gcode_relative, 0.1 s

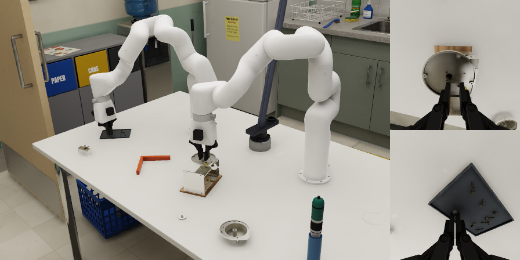R 406 -622 40, 0 17 -99, -100 -8 -1, 2. L 384 30 131, 0 0 -100, -38 93 0, 16. Camera 1446 1161 953, -61 -67 -42, -73 69 -5

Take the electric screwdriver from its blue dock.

T1 G91 G1 X-0.5 Y17.6 Z5.7 A2.0 B-1.6 C6.5 S0.0
T2 G91 G1 X3.3 Y13.3 Z8.0 A-0.1 B0.2 C6.3 S56.1
